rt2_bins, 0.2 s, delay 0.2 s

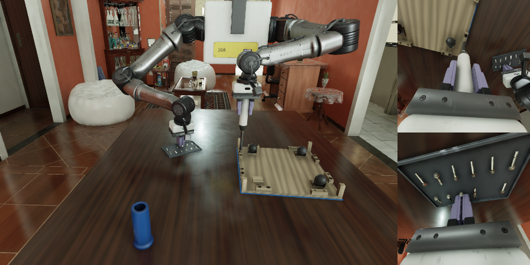R 339 -248 19, -20 -10 -98, 46 -89 0, 2. L 440 -1 196, 0 0 -100, 0 -100 0, 30. Base. Camera 1295 -159 466, -92 -1 -39, -1 100 1

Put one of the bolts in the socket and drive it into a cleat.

0 128 128 128 128 128 128 254 128 128 127 128 128 128 252 128 128 128
